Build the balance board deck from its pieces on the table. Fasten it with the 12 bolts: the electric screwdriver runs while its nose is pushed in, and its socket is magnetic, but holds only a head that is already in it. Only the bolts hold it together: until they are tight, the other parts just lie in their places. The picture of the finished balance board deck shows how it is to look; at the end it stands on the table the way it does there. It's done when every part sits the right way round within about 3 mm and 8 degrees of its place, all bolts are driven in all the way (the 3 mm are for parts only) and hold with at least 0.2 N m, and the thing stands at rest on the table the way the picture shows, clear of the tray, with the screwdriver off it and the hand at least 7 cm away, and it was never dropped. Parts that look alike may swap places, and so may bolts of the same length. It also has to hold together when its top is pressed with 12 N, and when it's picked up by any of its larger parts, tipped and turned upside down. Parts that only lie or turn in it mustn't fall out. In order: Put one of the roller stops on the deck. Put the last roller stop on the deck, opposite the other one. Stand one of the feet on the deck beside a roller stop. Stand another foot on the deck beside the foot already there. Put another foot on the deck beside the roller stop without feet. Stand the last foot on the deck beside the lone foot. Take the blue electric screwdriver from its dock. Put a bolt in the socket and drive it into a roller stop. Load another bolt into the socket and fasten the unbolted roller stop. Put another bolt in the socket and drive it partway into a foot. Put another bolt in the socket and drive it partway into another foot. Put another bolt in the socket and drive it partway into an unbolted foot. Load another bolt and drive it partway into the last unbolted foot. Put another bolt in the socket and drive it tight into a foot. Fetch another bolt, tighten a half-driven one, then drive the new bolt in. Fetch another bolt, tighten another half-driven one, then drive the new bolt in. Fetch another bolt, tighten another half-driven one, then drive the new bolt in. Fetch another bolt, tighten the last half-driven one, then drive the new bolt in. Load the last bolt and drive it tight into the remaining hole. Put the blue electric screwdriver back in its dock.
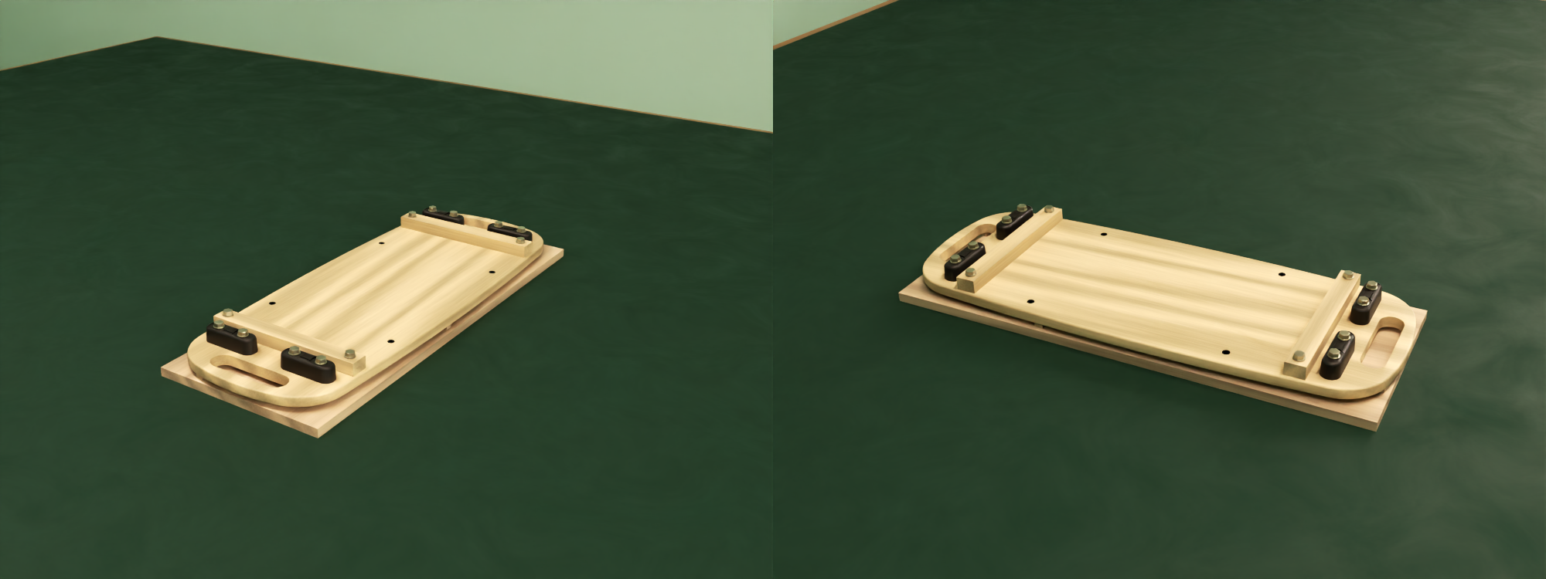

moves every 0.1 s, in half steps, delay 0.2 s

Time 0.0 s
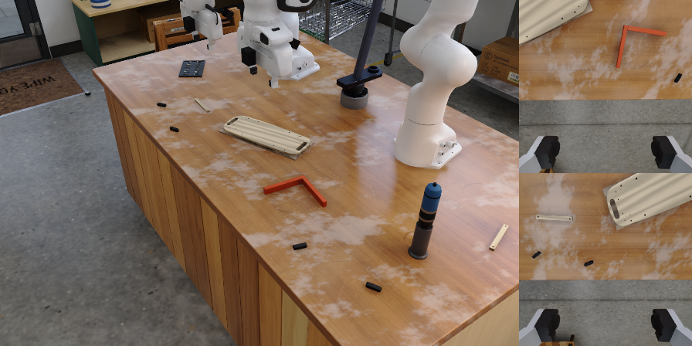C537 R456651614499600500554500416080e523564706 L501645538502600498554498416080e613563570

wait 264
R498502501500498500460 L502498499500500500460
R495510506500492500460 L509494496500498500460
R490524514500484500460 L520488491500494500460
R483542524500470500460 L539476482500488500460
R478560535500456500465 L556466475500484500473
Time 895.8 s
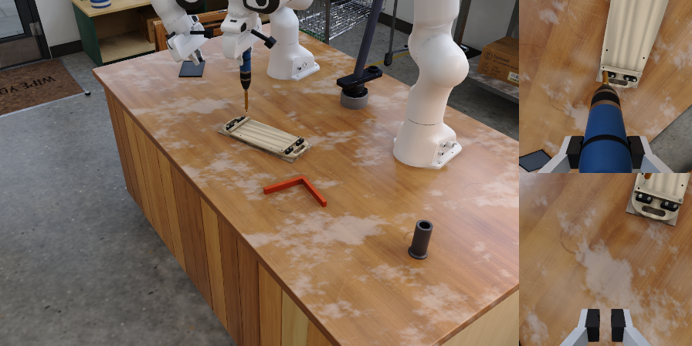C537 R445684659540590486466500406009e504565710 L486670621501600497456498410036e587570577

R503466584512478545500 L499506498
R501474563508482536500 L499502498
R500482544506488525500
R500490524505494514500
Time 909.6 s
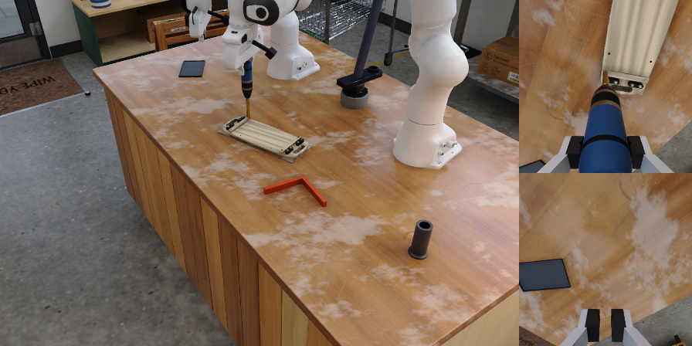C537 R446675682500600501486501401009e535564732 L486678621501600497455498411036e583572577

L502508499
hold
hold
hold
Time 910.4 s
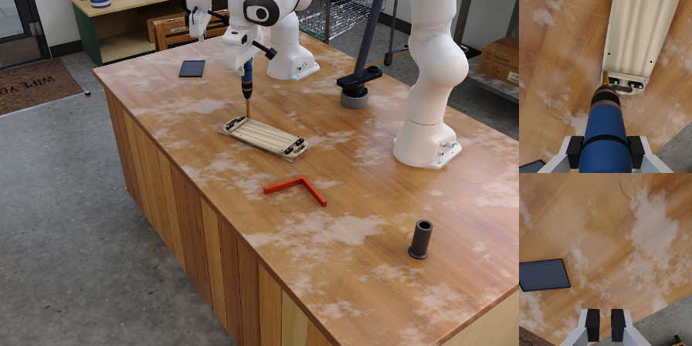C537 R446675682500600501486501401009e535564732 L487678621501600498455498411036e583572577

hold
hold
hold
hold
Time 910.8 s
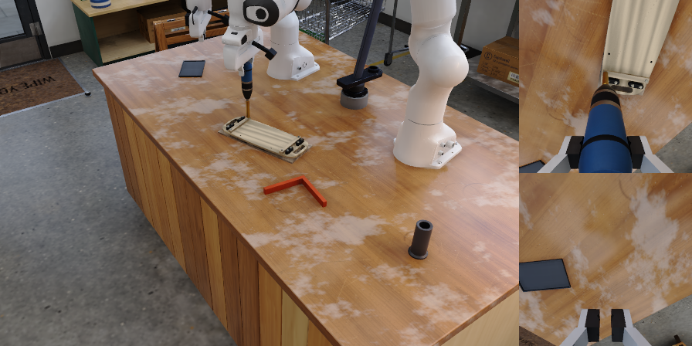C537 R446675682500600501486501401009e535564732 L486679621501600498455498411036e583572577

hold
hold
L502506499
L502508499
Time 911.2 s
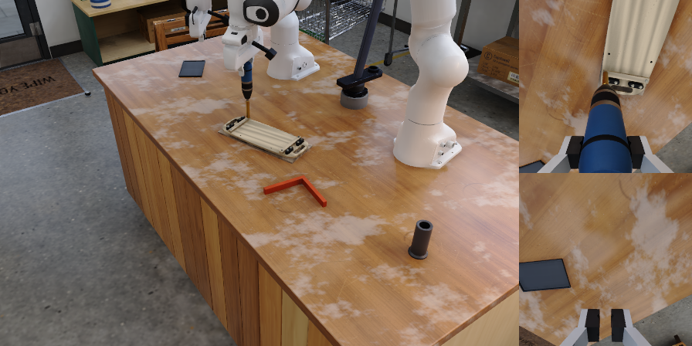C537 R446675682500600501486501401009e535564732 L486679621501600498455498411036e583572577

hold
L502508499
hold
L500508500
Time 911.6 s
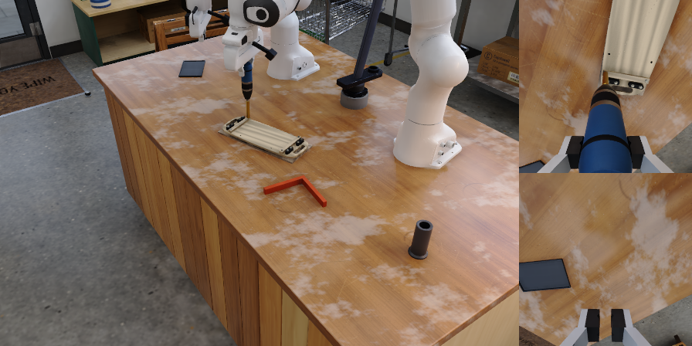C537 R446675682500600501486501401009e535564732 L487679621501600498455499411036e583572577

hold
hold
hold
hold
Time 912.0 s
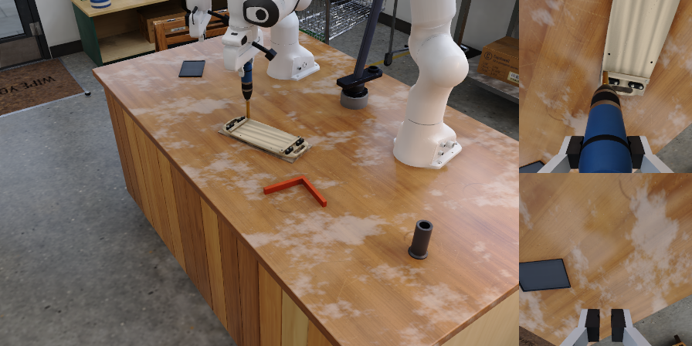C537 R446675682500600501486501401009e535564732 L486679621502600498455499411036e582572577

hold
hold
hold
hold
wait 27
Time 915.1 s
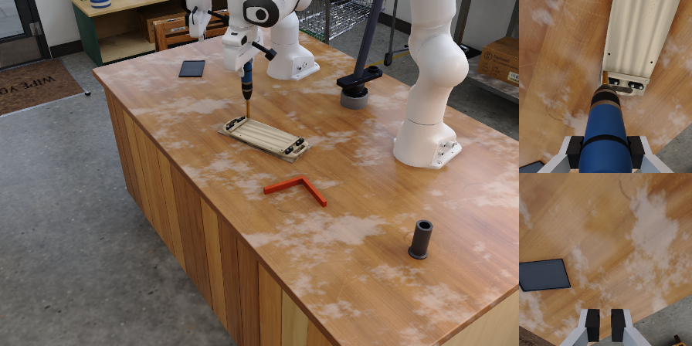C537 R446675682500600501486501401009e535564732 L486679621502600498455499411036e582572577

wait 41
L502506499
L502504499
L502500496501500502500
L506498491505500504500
L510500483512500506500
L516504474517500510500
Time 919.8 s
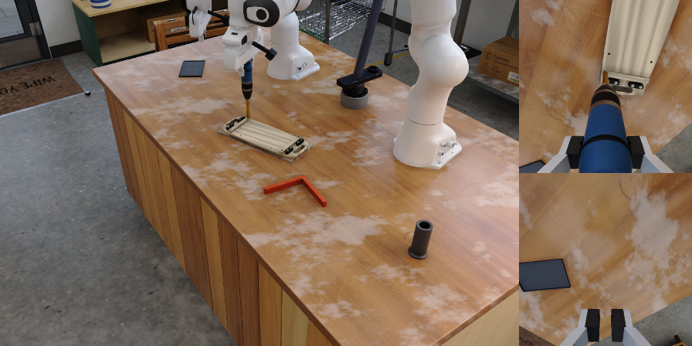C537 R446675682500600501486501401009e535564732 L487679621501600498455499411036e583572577

L518504470520500511500
L518506470520500511500
L518508470520500508500
L518510467520500508500
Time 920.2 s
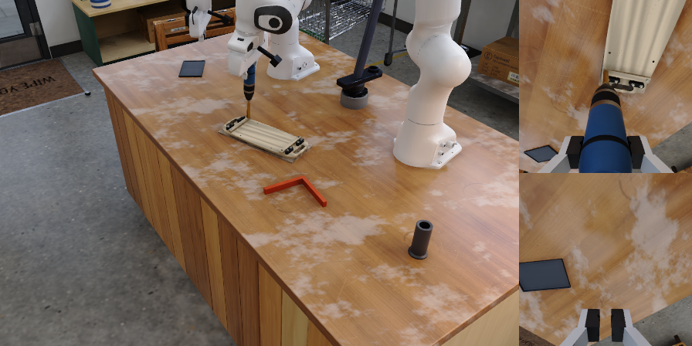C537 R446675682500600501486501401009e535564732 L489679616494599511454507411037e589569575

L520512466519500509500
L520514466520498508500
L517516466520498508500
L517516468520500508500
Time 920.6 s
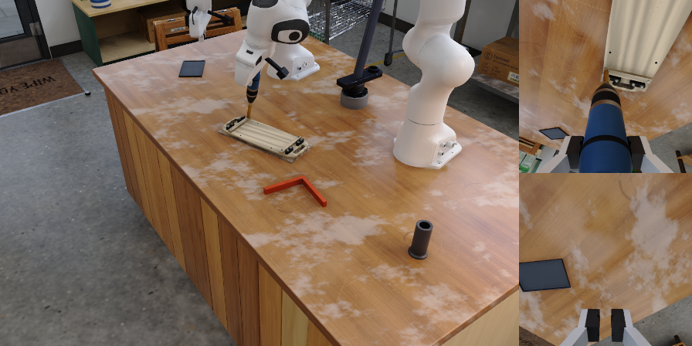C537 R446675682500600501486501401009e535564732 L493680609485595528453517414037e595567574

L516514474517500507500
L513510481511500505500
L508504487507500503500
L504500492506500501500
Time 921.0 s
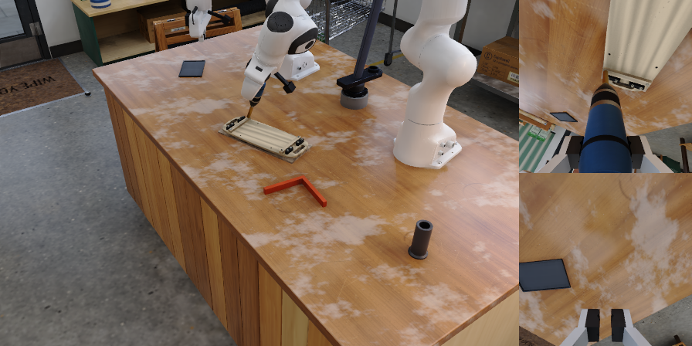C537 R446675682500600501486501401009e535564733 L497683602477588542451527417036e597566574

L502494496
L500486497
L502478496
L505470487
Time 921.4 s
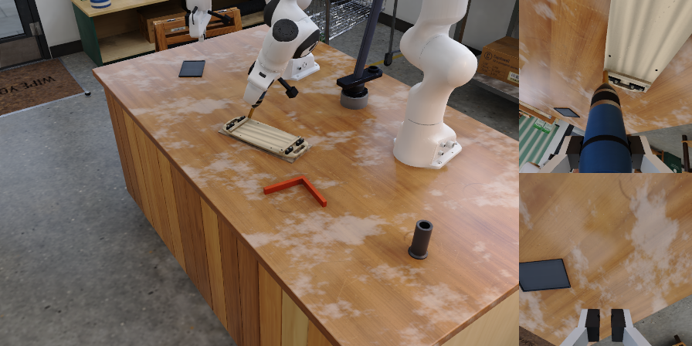C537 R446675682500600501486501401009e535564732 L498684600476585546451530418036e597566573

L511466475499496498500
L520466456495492496500
L532470438494490495500
L540476422494488495500e559494524
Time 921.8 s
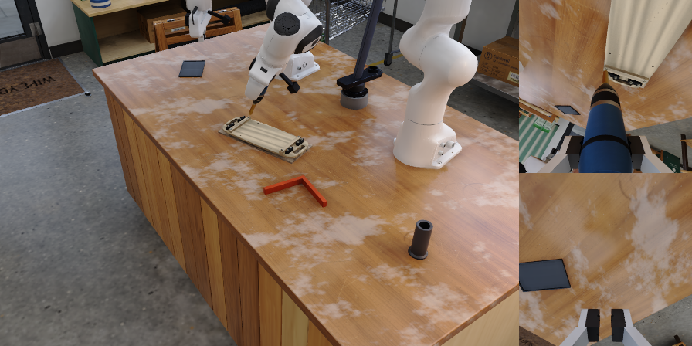C537 R446675682500600501486501401009e535564732 L499678597476586545452530418036e604564575

L548480412493486493500
L550482408490486490500
L549484406490486490500
L549484404491486491500
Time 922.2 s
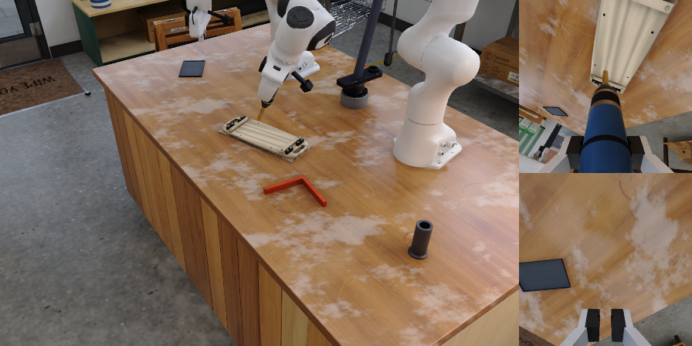C537 R446675682500600501486501401009e535564732 L508673582476589539461527412036e616563580

L550484401491484491500
L550484401490484490500
L548484402492486489500
L548482405493486490500
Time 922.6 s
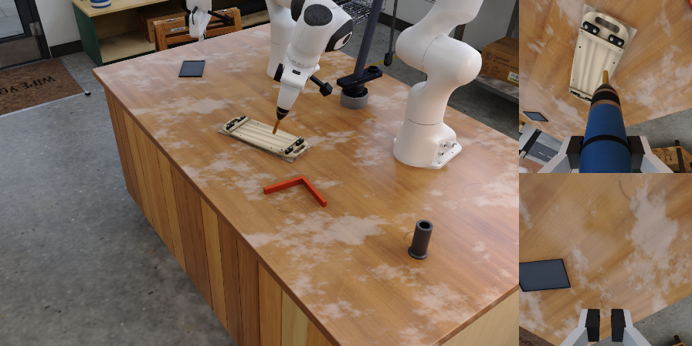C537 R446675682500600501486501401009e535564732 L519670561478593530473524407036e625563584

L546482406493486490500e504504517
L546480406490486490500
L549480404492486489500
L550482401492486489500
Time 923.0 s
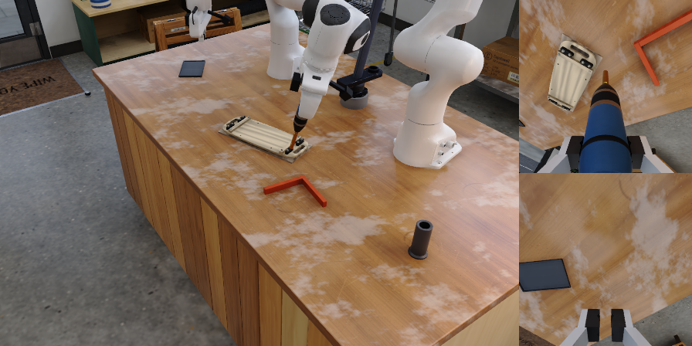C537 R446675682500600501486501401009e535564733 L529667541483596523485520403036e628564587

L549484399492486489500
L547484400492486489500
L549484404495486489500
L552484404493486490500
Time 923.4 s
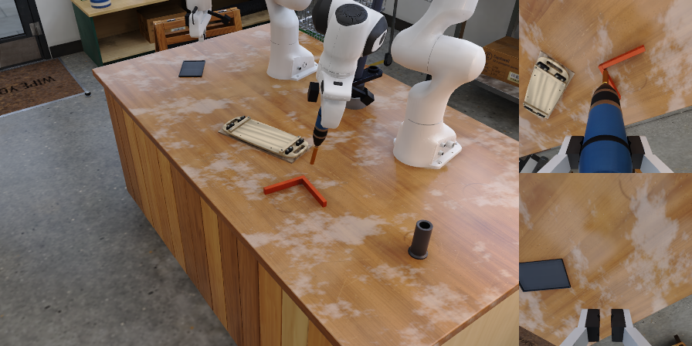C537 R446675682500600501486501401009e535564733 L540663520489598515496515401036e626564587

L558484405493484490500
L564484408493482490500
L571484413494478492500e486498488
L578482423494476495500
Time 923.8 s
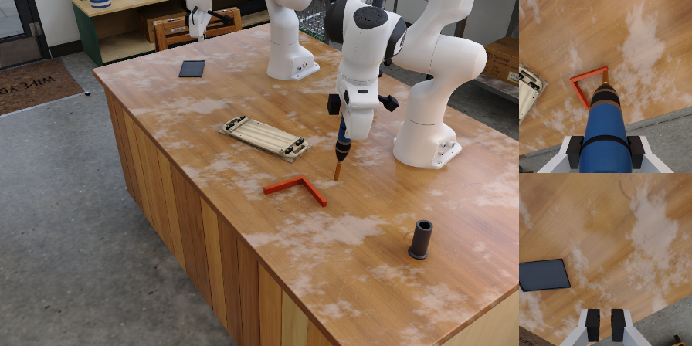C537 R446675682500600501486501401009e535564733 L552660500495599510508510401036e623563582

L581482430494474495500
L585482433494472495500
L586482434494472495500
L584482435494472495500
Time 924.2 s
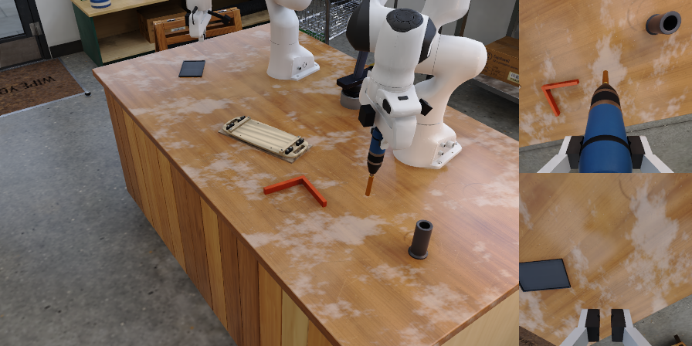C537 R446675682500600501486501401009e535564733 L568657483498600506526506403036e621563580

L579486442495472493500
L570494450497476495500
L557504462496482498500
L536510475496488498500
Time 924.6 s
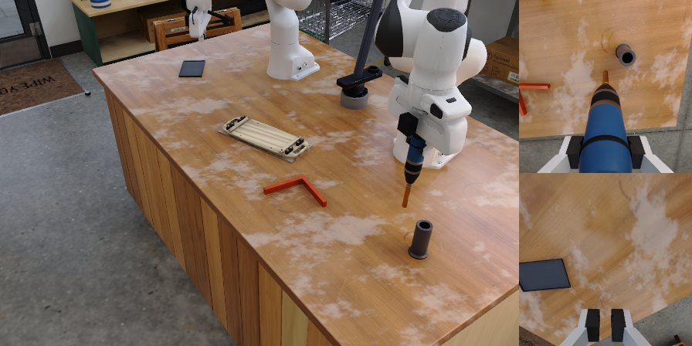C537 R446675682500600501486501401009e535564733 L586654470502600502546501411036e621562577

L520514486499494498500
L507514495
L502510499
hold
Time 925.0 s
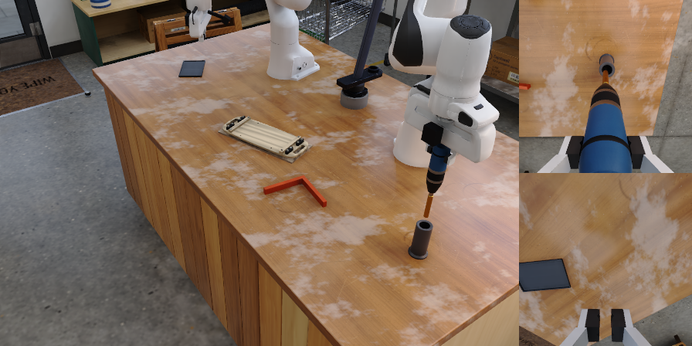C537 R446675682500600501486501401009e535564732 L595656464503600500554499416036e621562574

hold
hold
hold
L500498500
hold
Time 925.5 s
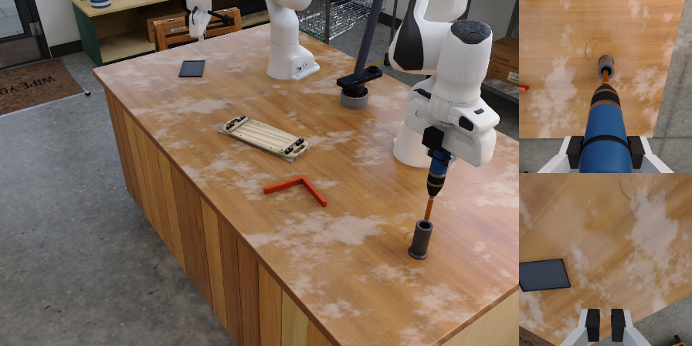C537 R446675682500600501486501401009e535564732 L595657464503600500554499416036e621562573

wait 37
L500500500
L499504498
L499512498
L499522498
L499536498
L499548498
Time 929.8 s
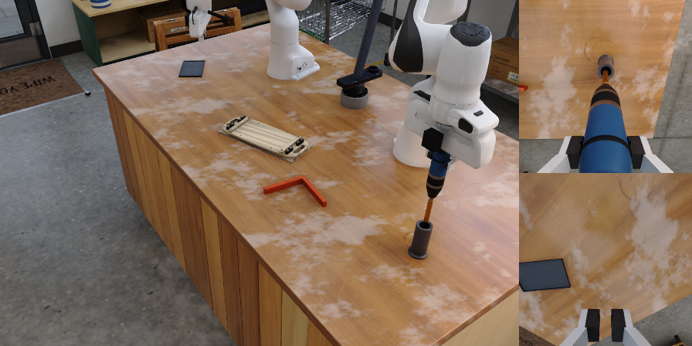C537 R446675682500600501486501401009e535564732 L595659464503600500554499416036e621562572

L498554501
L500556500
L499552498
L499544498
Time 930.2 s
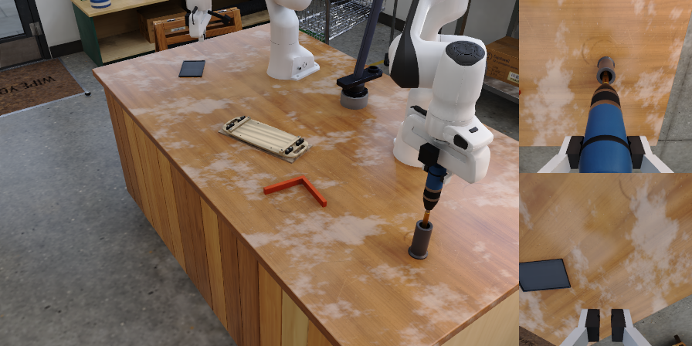C537 R446675682500600501486501401009e535564732 L595669464503600501554499416036e620562566

L499530498
L502522499
L503516500
L503512500
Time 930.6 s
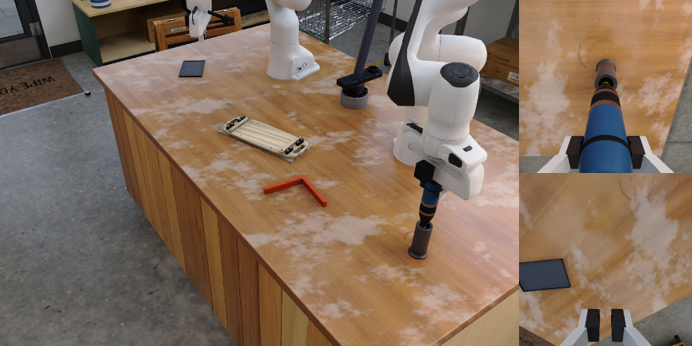C537 R446675682500600501486501401009e535564732 L595679464503600500554499416036e618563560

L503508500
L500506500
L500506500
L498504501
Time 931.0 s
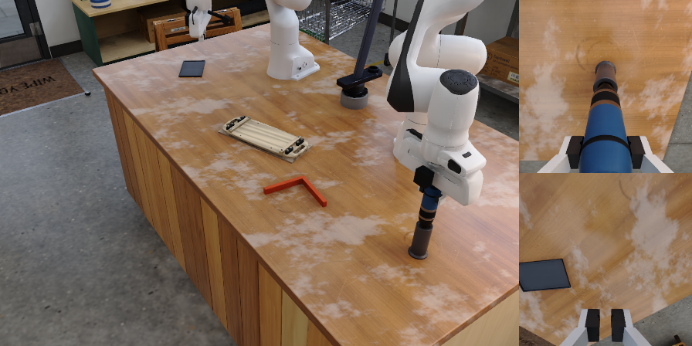C537 R446675682500600501486501401009e535564732 L595682464503600500554499416036e618563558

hold
hold
L499500498
hold
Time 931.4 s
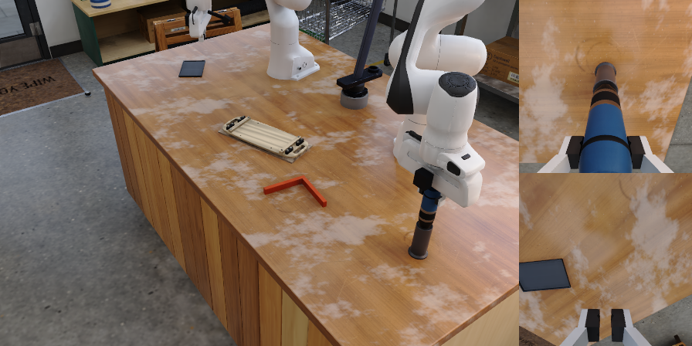C537 R446675682500600501486501401009e535564732 L595683464503600500554499416036e618564557

hold
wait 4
L500502500498500501526
hold
hold
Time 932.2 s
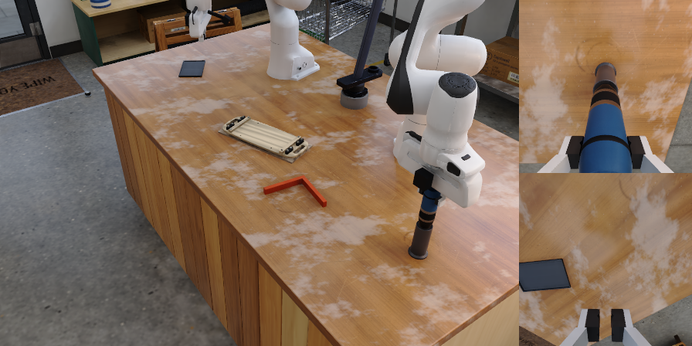C537 R446675682500600501486501401009e535564732 L595683464503600501554499416036e618564557

hold
hold
L500500500
hold
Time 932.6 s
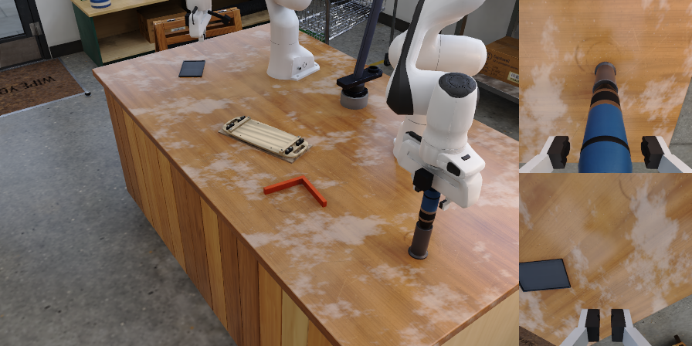C537 R446675682500600501486501401009e535564732 L595684464503600500554499416062e618564556

hold
L500498500
hold
L500490500
L500478503
L500460500
L500446497498500501500
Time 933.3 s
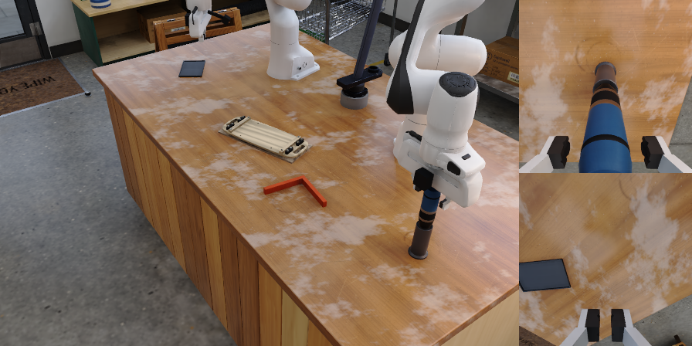C537 R446675682500600501486501401009e535564732 L595683464503600500554499416062e618563557

L499440496
L500442500
L500454500
L500468500
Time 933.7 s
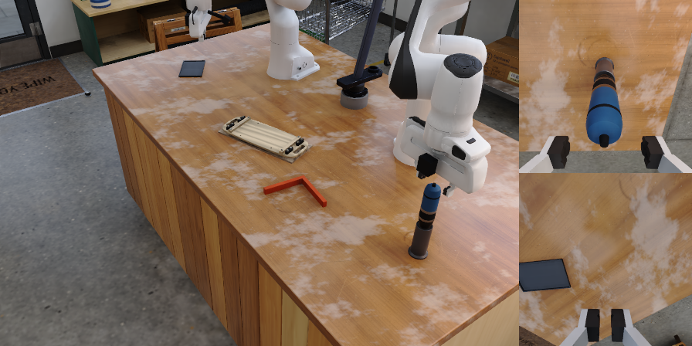C537 R446675682500600501486501401009e535564732 L595672463502600499554498416062e619563564

L498484501
hold
L500498500
hold
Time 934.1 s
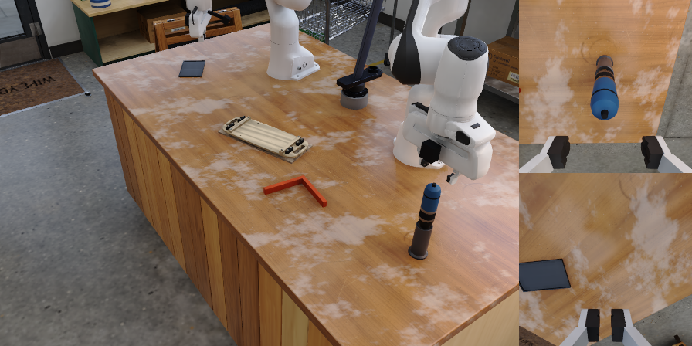C537 R446675682500600501486501401009e535564732 L595665463502600499554498416062e620562569

hold
hold
hold
hold
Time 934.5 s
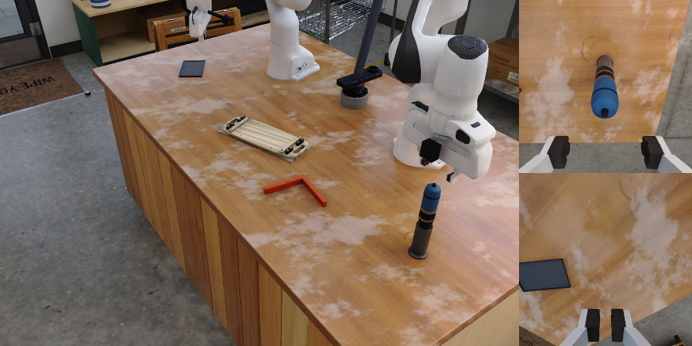C537 R446675682500600501486501401009e535564732 L595665463502600500554498416062e621562569

hold
hold
hold
hold
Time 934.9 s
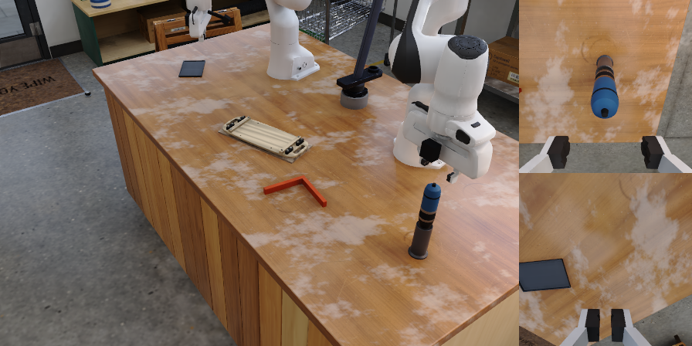C537 R446675682500600501486501401009e535564732 L595665463502600500554498416062e621562569

done
